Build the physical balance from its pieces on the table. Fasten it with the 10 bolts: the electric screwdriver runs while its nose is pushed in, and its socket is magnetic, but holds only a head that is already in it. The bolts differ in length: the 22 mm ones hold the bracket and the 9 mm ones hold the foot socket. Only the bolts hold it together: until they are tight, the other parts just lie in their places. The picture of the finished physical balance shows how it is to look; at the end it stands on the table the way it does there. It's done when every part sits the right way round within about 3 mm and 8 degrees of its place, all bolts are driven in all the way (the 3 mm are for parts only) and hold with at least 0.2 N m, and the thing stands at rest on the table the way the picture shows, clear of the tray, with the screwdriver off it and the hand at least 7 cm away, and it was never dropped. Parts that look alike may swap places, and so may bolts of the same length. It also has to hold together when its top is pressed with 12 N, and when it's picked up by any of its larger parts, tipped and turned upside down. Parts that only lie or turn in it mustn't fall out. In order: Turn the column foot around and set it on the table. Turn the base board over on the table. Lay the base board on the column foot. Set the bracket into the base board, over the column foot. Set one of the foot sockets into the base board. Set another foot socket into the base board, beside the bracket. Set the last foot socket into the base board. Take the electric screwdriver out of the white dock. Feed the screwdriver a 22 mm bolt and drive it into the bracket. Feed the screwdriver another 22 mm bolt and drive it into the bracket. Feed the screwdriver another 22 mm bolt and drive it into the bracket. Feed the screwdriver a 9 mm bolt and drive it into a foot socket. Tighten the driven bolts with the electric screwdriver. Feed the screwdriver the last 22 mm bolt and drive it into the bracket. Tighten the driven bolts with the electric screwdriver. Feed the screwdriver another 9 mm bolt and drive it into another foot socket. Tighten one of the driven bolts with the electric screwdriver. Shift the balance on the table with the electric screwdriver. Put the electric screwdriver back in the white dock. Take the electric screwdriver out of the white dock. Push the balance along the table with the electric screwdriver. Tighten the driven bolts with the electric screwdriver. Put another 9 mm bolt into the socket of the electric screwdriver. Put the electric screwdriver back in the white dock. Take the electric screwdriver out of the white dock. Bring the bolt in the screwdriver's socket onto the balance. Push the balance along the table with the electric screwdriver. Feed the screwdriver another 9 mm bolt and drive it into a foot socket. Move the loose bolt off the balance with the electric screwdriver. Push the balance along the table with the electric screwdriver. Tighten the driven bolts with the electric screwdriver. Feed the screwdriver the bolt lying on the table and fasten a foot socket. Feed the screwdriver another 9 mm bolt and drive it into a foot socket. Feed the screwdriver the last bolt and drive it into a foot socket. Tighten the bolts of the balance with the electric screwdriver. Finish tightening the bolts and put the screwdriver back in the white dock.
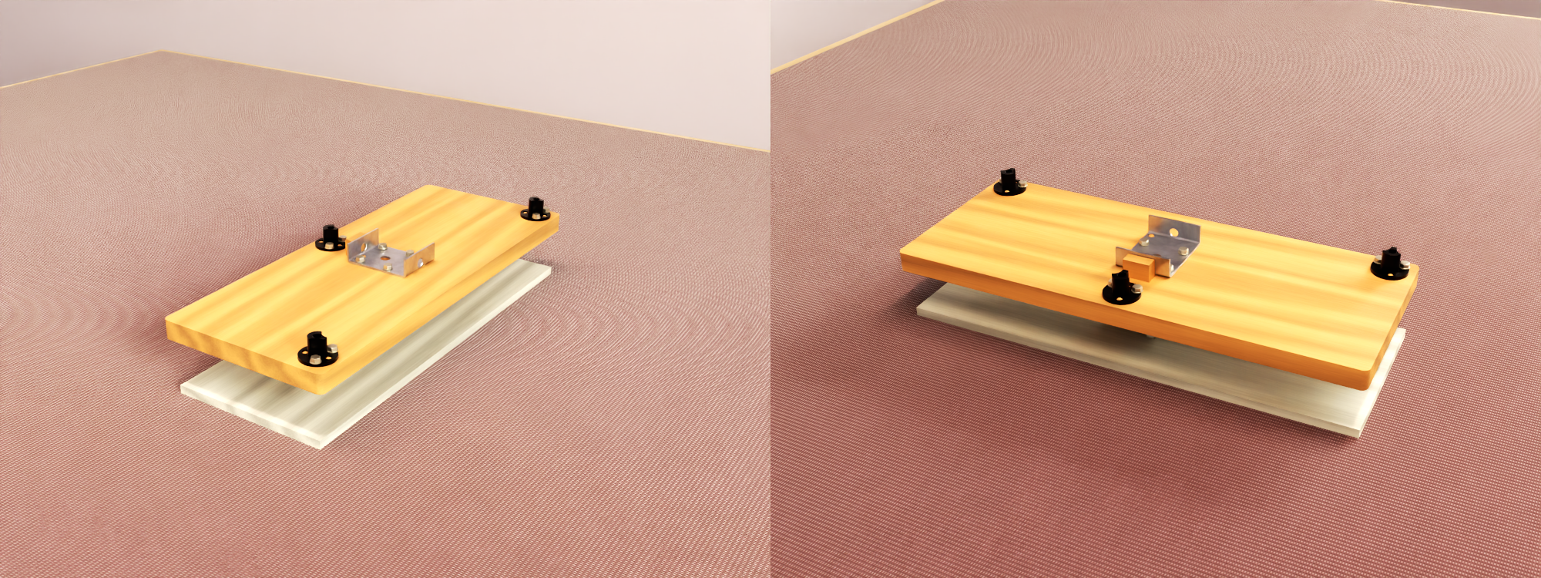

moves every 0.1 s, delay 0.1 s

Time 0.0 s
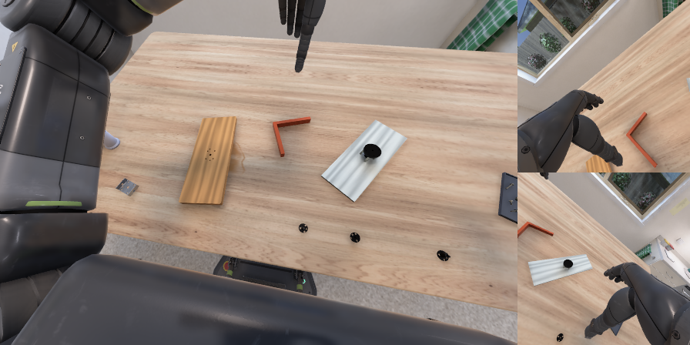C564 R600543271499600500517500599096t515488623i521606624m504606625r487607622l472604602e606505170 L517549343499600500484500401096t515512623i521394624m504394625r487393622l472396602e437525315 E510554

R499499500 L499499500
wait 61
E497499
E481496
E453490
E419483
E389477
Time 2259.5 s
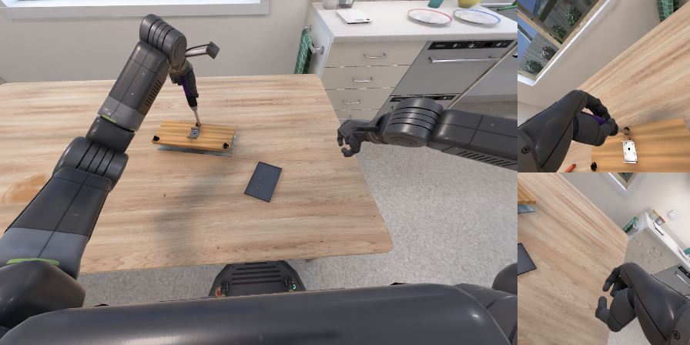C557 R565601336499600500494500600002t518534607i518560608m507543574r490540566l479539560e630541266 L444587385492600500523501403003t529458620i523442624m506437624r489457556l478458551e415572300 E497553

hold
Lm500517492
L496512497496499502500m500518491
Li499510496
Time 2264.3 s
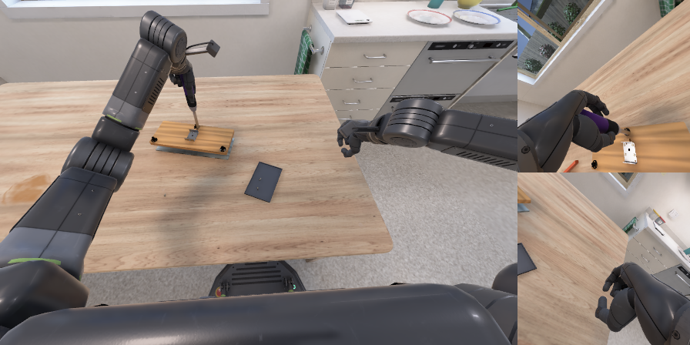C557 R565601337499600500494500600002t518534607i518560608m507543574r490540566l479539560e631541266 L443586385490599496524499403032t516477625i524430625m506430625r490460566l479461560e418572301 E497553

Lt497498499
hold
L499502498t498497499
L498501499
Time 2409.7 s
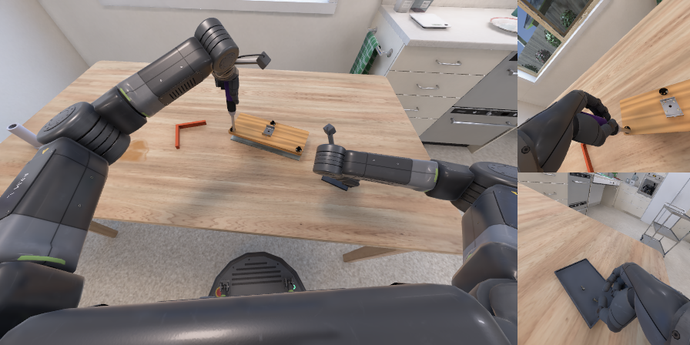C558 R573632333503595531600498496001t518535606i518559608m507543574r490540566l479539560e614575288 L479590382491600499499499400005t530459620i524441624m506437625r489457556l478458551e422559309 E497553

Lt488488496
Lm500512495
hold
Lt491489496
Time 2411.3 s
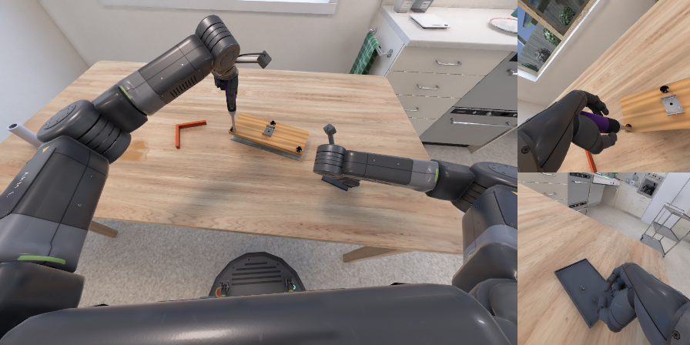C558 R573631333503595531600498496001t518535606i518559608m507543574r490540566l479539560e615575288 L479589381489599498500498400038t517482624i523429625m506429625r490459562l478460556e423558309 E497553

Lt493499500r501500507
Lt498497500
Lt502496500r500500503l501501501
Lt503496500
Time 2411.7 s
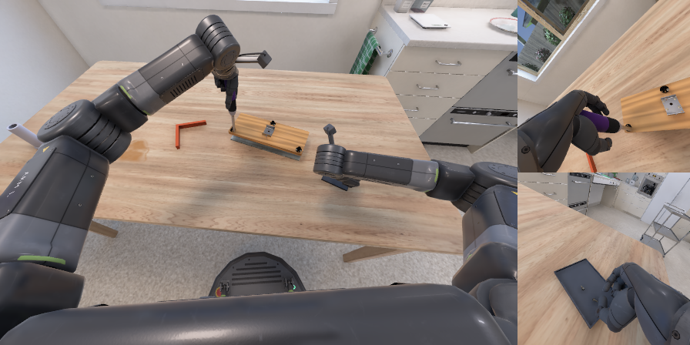C558 R573632333503595531600498496001t518535606i518559608m507543574r490540566l479539560e614575288 L479589381489599498500498400039t506483624i524429626m506429625r491460571l478460558e423558309 E497553

Lt504496500r500500499
Lt504496500
Lt504496500r500500497
Lt504497500r500499498
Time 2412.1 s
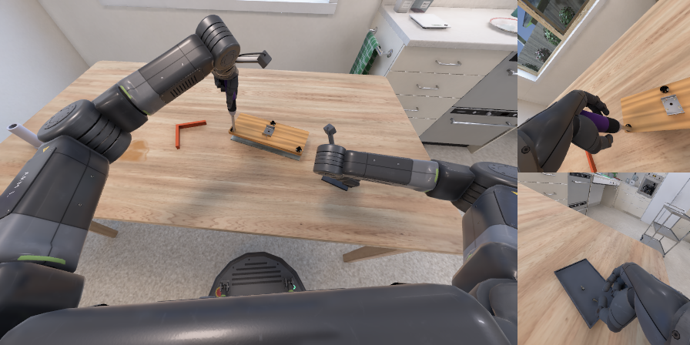C558 R573632333503595531600498496001t518535606i518559608m507543574r490540566l479539560e614575288 L479589381489599498500498400035t511479624i524429626m506429625r491461572l479461559e423558309 E497553

Lr499499498
Lt502499500r499499497
Lr500499497
Lr500499496
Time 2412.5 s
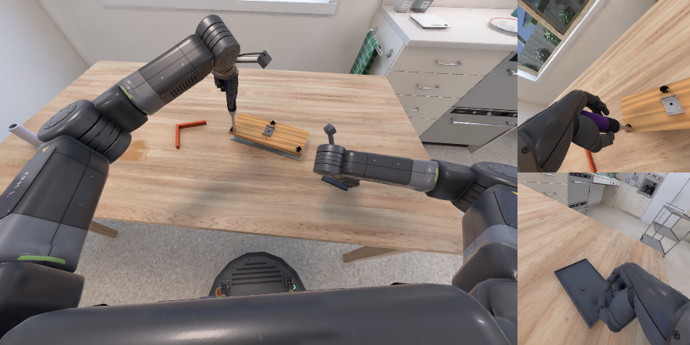C558 R573632333503595531600498496001t518535606i518559608m507543574r490540566l479539560e614575288 L479589381489599498500498400032t515477624i524429626m506429625r490460569l479461559e423558309 E497553

hold
Lr500499497
Lt499500500
Lr500500499
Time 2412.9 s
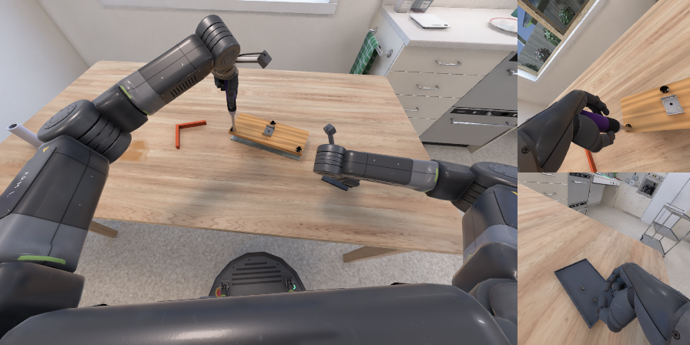C558 R573632333503595531600498496001t518535606i518559608m507543574r490540566l479539560e614575288 L479589381489599498500498400032t516477624i524429626m506429625r490459565l479461559e423558309 E497553

hold
Lt499500500
L498501499t498500500r500500501
L495499501497500498500
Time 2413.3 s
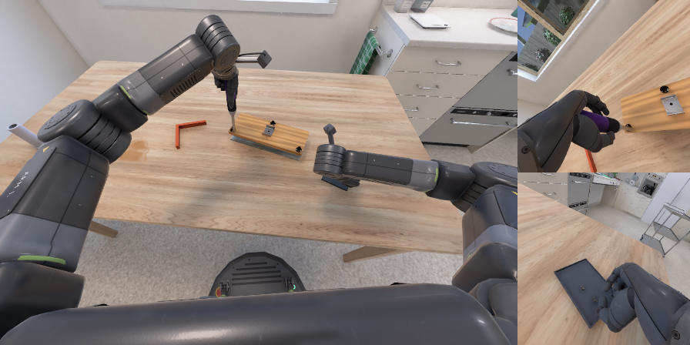C558 R573632333503595531600498496001t518535606i518559608m507543574r490540566l479539560e614575288 L479589381489599498500498400032t516477624i524429626m506429625r490459564l479461559e423558309 E497553

L492496504495500495500r500500501
L493497504495500495500t499500500r500500501
L496498502
L499500500
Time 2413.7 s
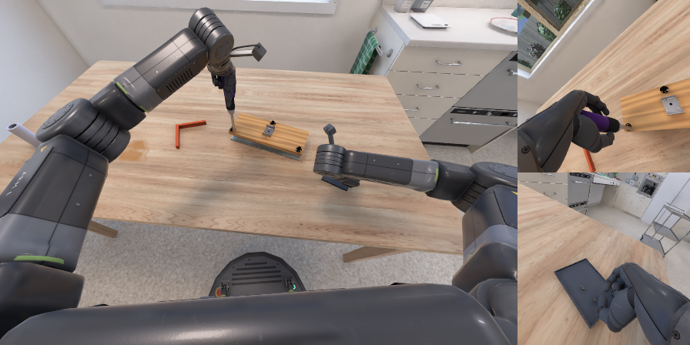C558 R573632333503595531600498496001t518535606i518559608m507543574r490540566l479539560e614575288 L477589383494599492500492400033t514477624i524429626m506429625r490459566l479461559e423558309 E497553

hold
L499501499r500501501
L499502499
Lt500500501
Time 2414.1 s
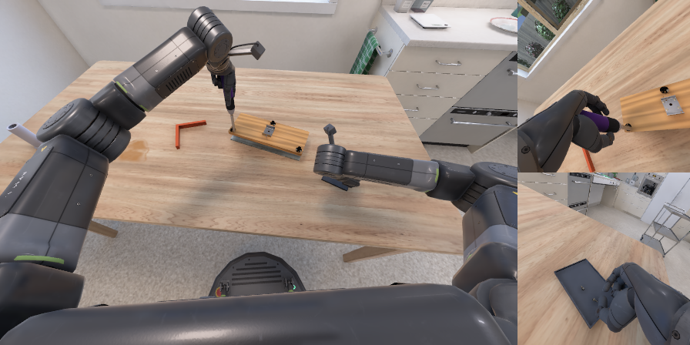C558 R573631333503595531600498496001t518535606i518559608m507543574r490540566l479539560e615575288 L477589383494600492500492400033t514477624i524429626m506429625r490460566l479461559e423558309 E497553

hold
Lt501500500r501500501
hold
Lt500499499
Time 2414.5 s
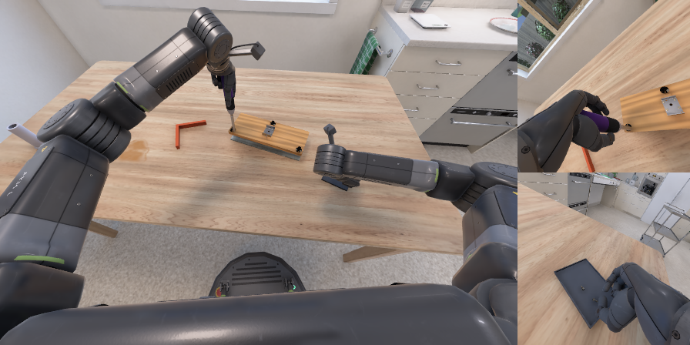C558 R573632333503595531600498496001t518535606i518559608m507543574r490540566l479539560e615575288 L477589383494600492500492400034t515478625i524429626m506429625r490460566l479461559e423558309 E497553

hold
hold
Lt500499500
hold
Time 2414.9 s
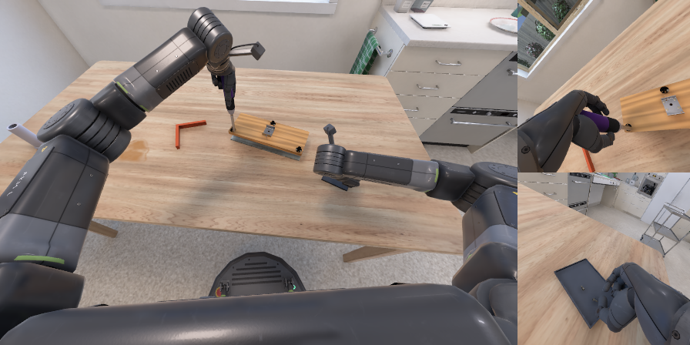C558 R573632333503595531600498496001t518535606i518559608m507543574r490540566l479539560e615575288 L477589383494600492500492400033t515477624i524429626m506429625r491460566l479461559e423558309 E497553

Li500501500r499500500
L499501498
Li500504500m501503500
Lt499500500i500506500m501505500
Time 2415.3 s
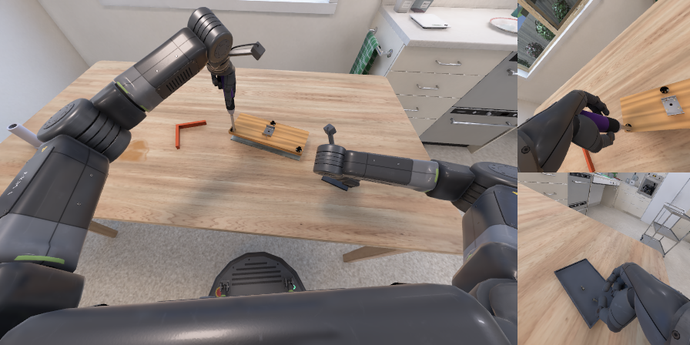C558 R573632333503595531600498496001t518535606i518559608m507543574r490540566l479539560e615575288 L477589383494600492500492400032t515477624i524430626m506429625r490460566l479461559e423558309 E497553

L498501498i500506500m500505500
Li500506500m500505500
Lt500494499i499503499m500502499r500500499
L499501498t501484496i498507497m500506497r500500497l500499498
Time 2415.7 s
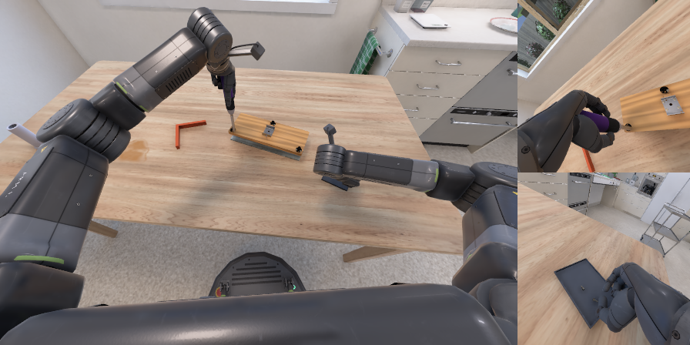C558 R573632333503595531600498496001t518535606i518559608m507543574r490540566l479539560e614575288 L477589383494600493500493400028t515478624i524435626m506433626r490460566l479461559e423558309 E497553

Lt502476493i498512495m499510495l501500497
Lt502477493i498513496m499511496r500500497l501500497
Lm499511496r500500497l501499497
Li498513496l501499498
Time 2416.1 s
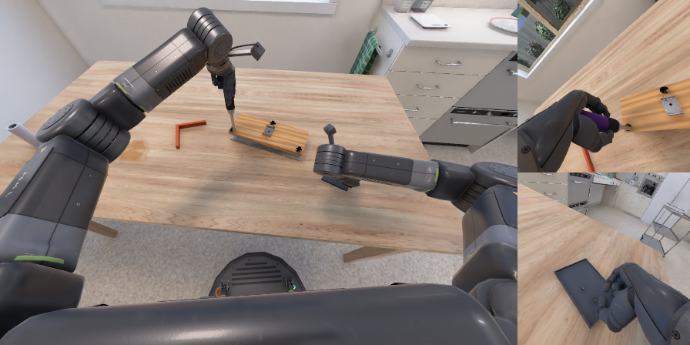C558 R573632333503595531600498496001t518535606i518559608m507543574r490540566l479539560e615575288 L477589383494600493500493400023t515473624i524436625m506434625r490460564l479461557e423558309 E497553

Lr500500497l500500498
Ll500500498e511523500
Lr500500497l500500498
Ll500499498
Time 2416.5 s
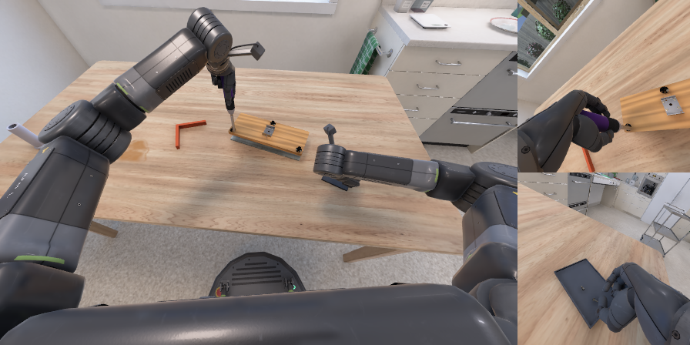C558 R573632333503595531600498496001t518535606i518559608m507543574r490540566l479539560e615575288 L477589383494600493500493400023t515473624i524436625m506435625r490460561l479460554e424561309 E497553

L499500497500500501500r500499497l500499498
L499500494502500501500
L499500490505500501500r500499497l500499499
L500501486508500501500l500499499
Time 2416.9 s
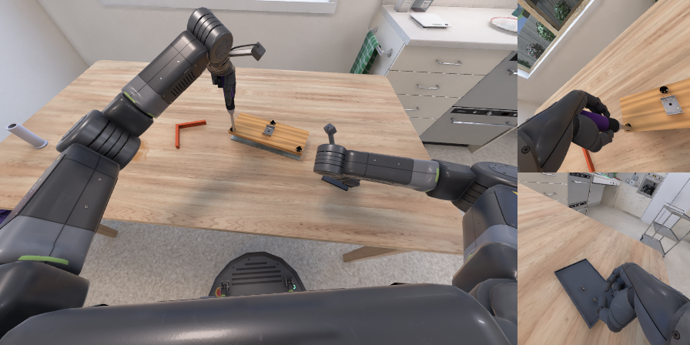C558 R573631333503595531600498496001t518535606i518559608m507543574r490540566l479539560e615575287 L477589382493600494500494400023t515473624i524436625m506435625r490459559l478459552e425564309 E497553

L501501484509500501500r500499498
L500501483510500502500
L501501484510500502500
L501502484510500502500r500499498
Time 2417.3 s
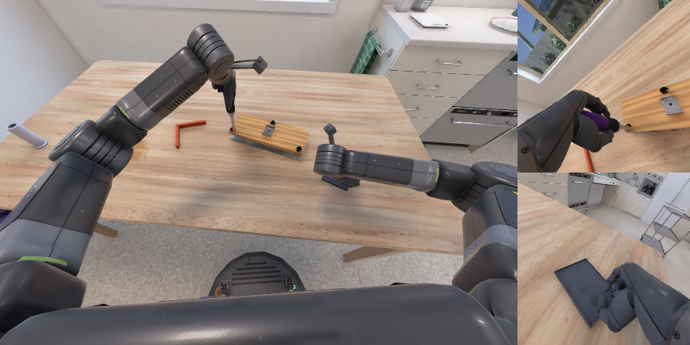C558 R573631333503595531600498496001t518535606i518559608m507543574r490540566l479539560e615575287 L478589376491599509500509400023t516473624i524436625m506435625r490459557l478458551e418569305 E497553

L501502484510500501500t501478493
L501503484510500501500
L501503485510500502500r500499499
L502503485510500502500
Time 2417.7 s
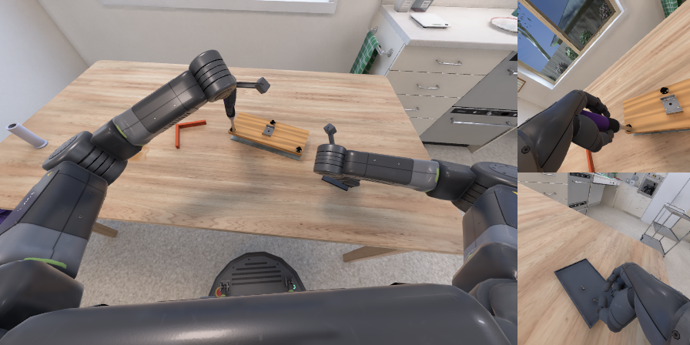C558 R573631333503595531600498496001t518535606i518559608m507543574r490540566l479539560e615575287 L478590372490597521500521402023t515473624i524436625m506435625r489458557l478458551e415572303 E497553

L501502487508500502500
L500498490505500501500t500479493
L500493494
L500487496
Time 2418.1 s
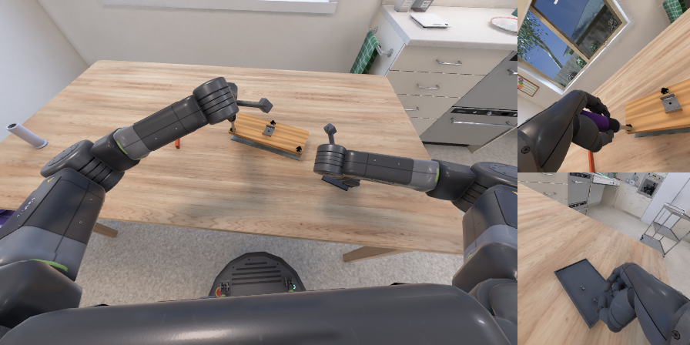C558 R573631333503595531600498496001t518535606i518559608m507543574r490540566l479539560e615575287 L479591367488594533499533405023t515473624i524436625m506435625r489458557l478458551e412575301 E497553

L500483498t501478493
L500482498
L499484497
hold
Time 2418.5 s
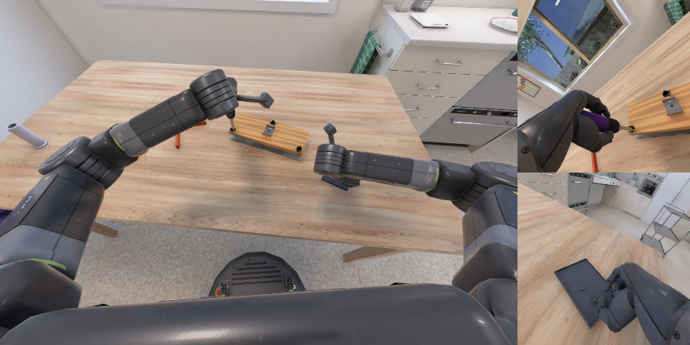C558 R573631333503595531600498496001t518535606i518559608m507543574r490540566l479539560e615575287 L479586366488594533499533405023t515474624i524436625m506435625r489458557l478458551e413573302 E497553

L499495498
hold
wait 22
Lt500478493
Lm501510496
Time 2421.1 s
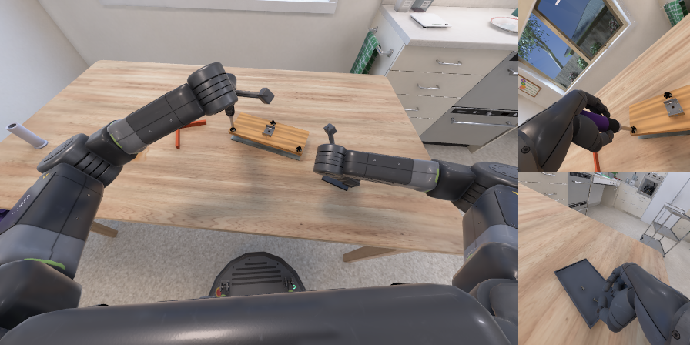C558 R573631333503595531600498496001t518535606i518559608m507543574r490540566l479539560e615575287 L479584366488594532499533405023t515474624i524436625m506435625r489458557l478458551e413572303 E497553

hold
hold
Lt501478493m499509496
hold
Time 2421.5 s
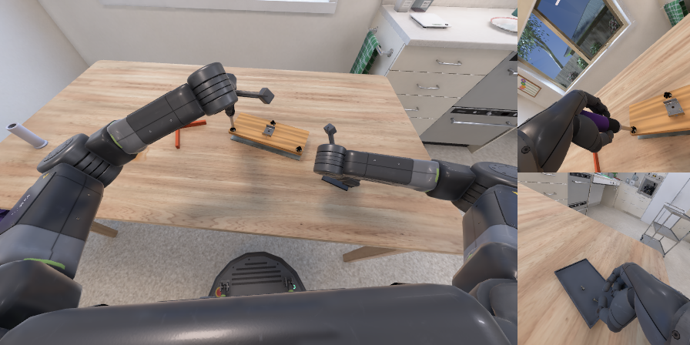C558 R573631333503595531600498496001t518535606i518559608m507543574r490540566l479539560e615575287 L479584366488594532499533405023t514474624i524436625m507435625r489458557l478458551e413572303 E497553

hold
Lm500510496
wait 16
Lt502478493
hold
hold
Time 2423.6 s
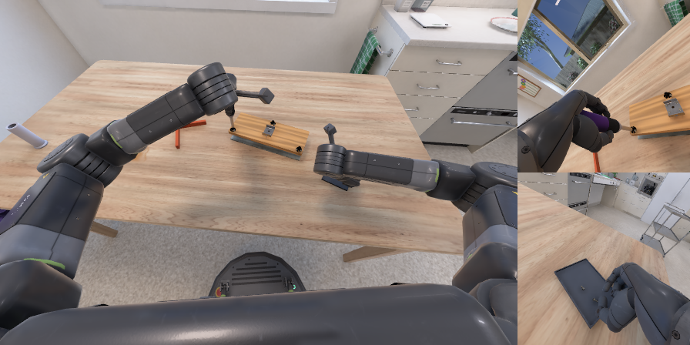C558 R573631333503595531600498496001t518535606i518559608m507543574r490540566l479539560e615575287 L479584366488594532499533405023t515474624i524436625m507435625r489458557l478458551e413572303 E497553

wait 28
R499500499
R499502500
R498506501500501501500
R497511502
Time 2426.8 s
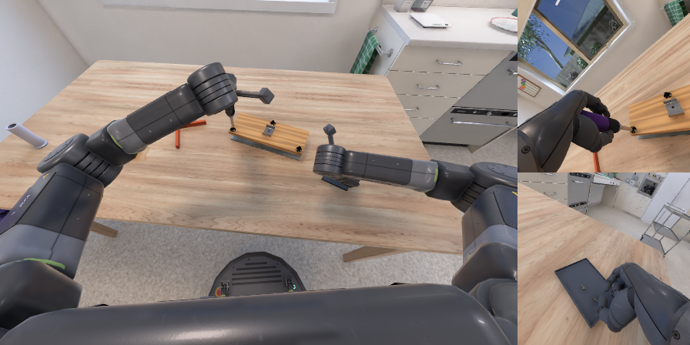C558 R573633333503595531600498496001t518535606i518559608m507543574r490540566l479539560e614576288 L479584366488594532499533405023t515474624i524436625m507435625r489458557l478458551e413572303 E497553

R497514502500501500500
R499514501500501500500
R499511500
R500507499
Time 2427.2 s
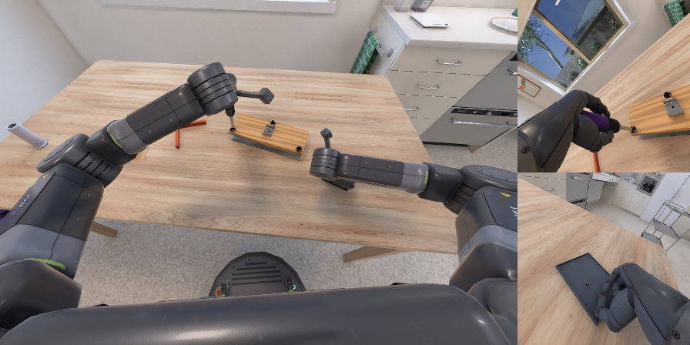C558 R572638334503595531600499495001t518535606i518559608m507543574r490540566l479539560e613578288 L479584366488594532499533405023t515474624i524436625m507435625r489458557l478458551e413572302 E497553

R499503498
hold
R499499499
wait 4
R499499500
R499500500
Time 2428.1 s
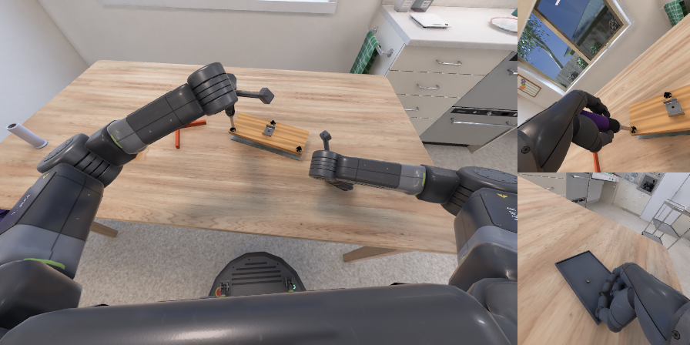C558 R572640334503595531600499495001t518535606i518559608m507543574r490540566l479539560e613579288 L479584366488594532499533405023t515474624i524436625m507435625r489458557l478458551e413572302 E497553

R500501500
R500501499
R500501499
R499501500
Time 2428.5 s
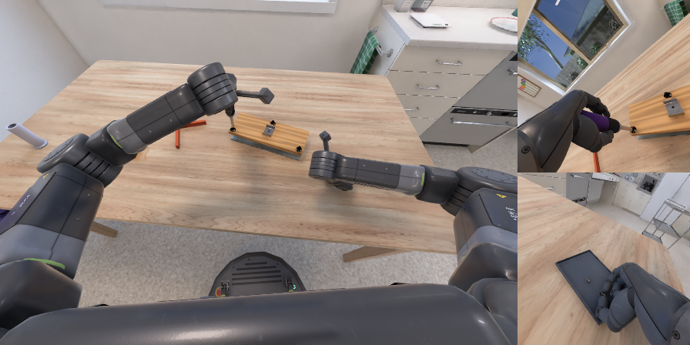C558 R572640334503595531600499495001t518535606i518559608m507543574r490540566l479539560e612579288 L479584366488594533499533405023t515474624i524436625m507435625r489458557l478458551e413572302 E497553

R499499499
hold
Rt500499501
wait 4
Rt499499501
R500500500
R500501500t500503501i501496500
Rt500504500i500495500
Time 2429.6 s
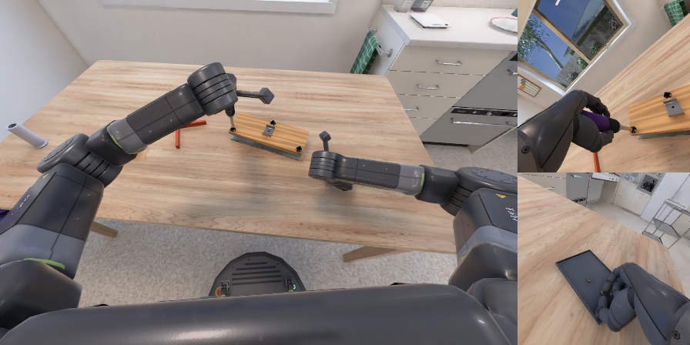C558 R572640334503595531600499495001t517535606i518559608m507543574r490540566l479539560e612579288 L479584366488594533499533405023t515474624i524436625m507435625r489458557l478458551e413572303 E497553

R500502499i500495500
Ri501495500
hold
Ri500497500
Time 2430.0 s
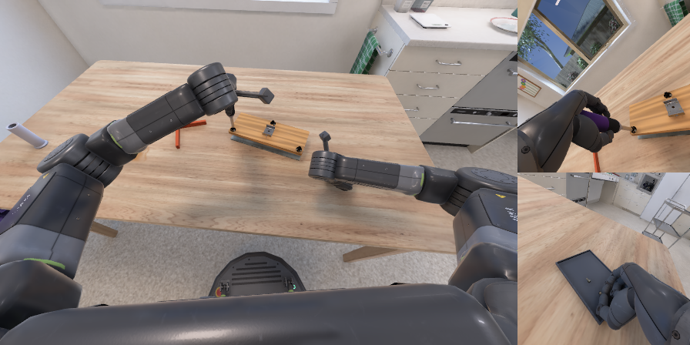C558 R572640334503595531600499495000t518539606i519552608m507543574r490540566l479539560e612579288 L479584366488594533499533405023t515474624i524436625m507435625r489458557l478458551e413572303 E497553

R499501499t500498500i499500500
Rt500501499i500498499m500500499r500500499l500501498
R499500499m500500497r500500497l501500497
R499497499i500498499l501500497
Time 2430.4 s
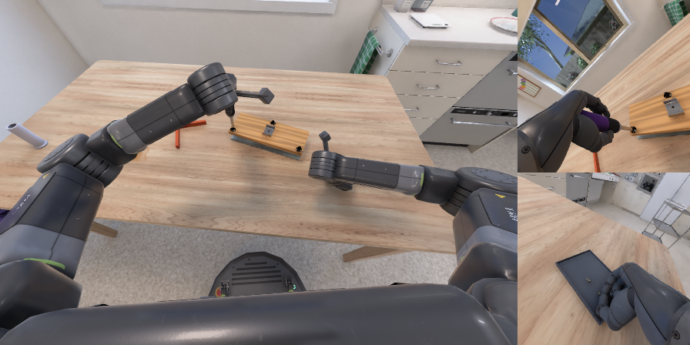C558 R572641334503595531600499494000t518538605i519552607m507543573r490540565l478539559e612579288 L479584366488594532499533405023t515474624i524436625m507435625r489458557l478458551e413572303 E497553

R499494499t500502500m500500497r500500497l501500497
R500491499i500498499m500500497r500500497
R500491498m500500497l500501498
R499492498m500500497r500501498
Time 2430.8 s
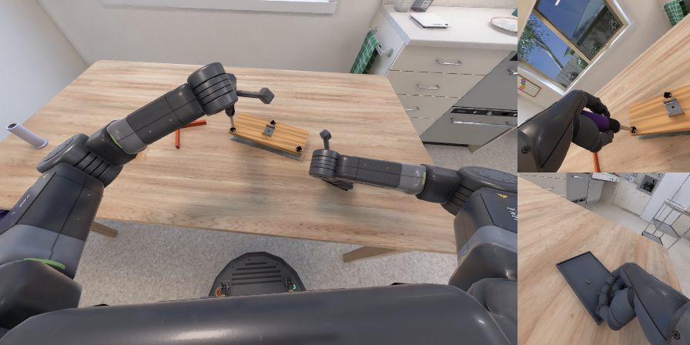C558 R572638334503595531600499495000t518539606i519552607m507543569r490540561l479540555e613579288 L479584366488594532499533405023t515474624i524436625m507435625r489458557l478458551e413572302 E497553

R499495499t500502499m500501498l500501499
R499497500r500501499
Rr500501499
hold
